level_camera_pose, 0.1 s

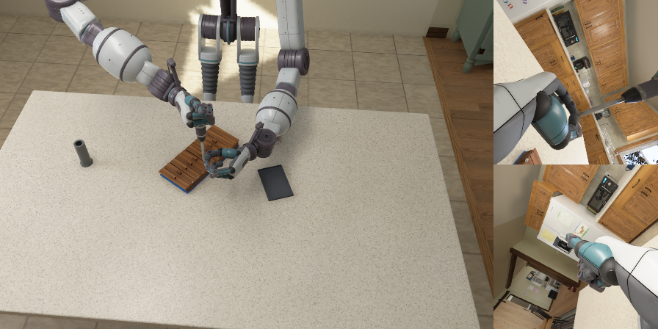R -58 965 978, 98 -2 -17, -17 3 -98, 0, tips 85 117 98, 32 44 79, 7 42 72. L -136 1195 985, -98 -18 -7, -6 -8 100, 0, tips 24 -49 133, 28 -65 136, 9 -54 86. Base. Camera 1376, 1 77 63, 100 -1 0
R485741495598498483483503402000t500500500i500500500m500500500 L466799496402482493494492600000t500500500i500500500m500500500 B500500500

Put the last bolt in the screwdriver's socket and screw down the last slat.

R485741495598499483483503402000t499501500i500502497m500504497 Lt500498499i500501500
